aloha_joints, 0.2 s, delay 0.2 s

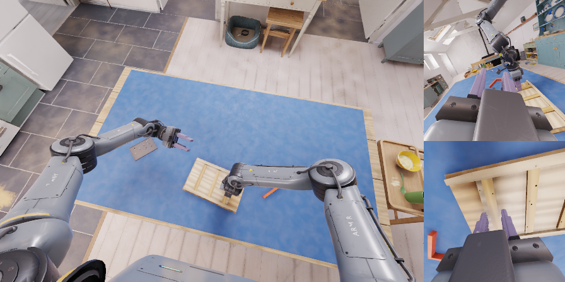R joints 63 12 -125 89 -48 -25 -3, 300 -61 41, 0 0 -100, 19 98 0, 31. L joints 50 38 -96 54 -22 93 -5, 433 168 256, -27 -95 18, -85 15 -50, 36. Torso joints 748. Base. Camera 215 12 935, 35 8 -93, 21 -98 0
[0.877, 0.659, -1.674, 0.937, -0.385, 1.622, -0.086, 0.38, 1.106, 0.201, -2.188, 1.554, -0.842, -0.441, -0.052, 0.33, 0.748, 0.000, 0.000, 0.000]

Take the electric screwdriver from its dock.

[0.878, 0.664, -1.671, 0.945, -0.388, 1.618, -0.086, 0.38, 1.177, 0.228, -2.158, 1.674, -0.921, -0.443, 0.029, 0.33, 0.746, 0.000, 0.000, 0.000]
